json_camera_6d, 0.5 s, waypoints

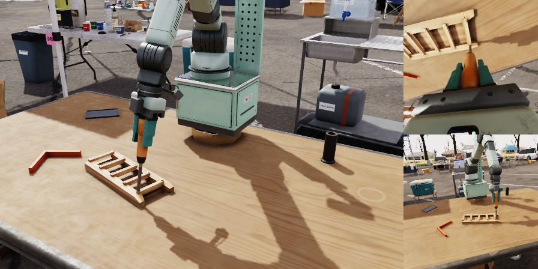R -162 14 1042, -18 96 23, 69 29 -66, 34. Camera 616, 0 -92 -40
{"arm": {"position": [-0.162, 0.014, 1.042], "rotation": [0.700, -0.037, 0.713, 0.691, 0.285, -0.664], "gripper": 0.034}}

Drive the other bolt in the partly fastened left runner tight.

{"arm": {"position": [-0.130, 0.011, 1.075], "rotation": [0.630, 0.228, 0.742, 0.689, 0.278, -0.670], "gripper": 0.000}}
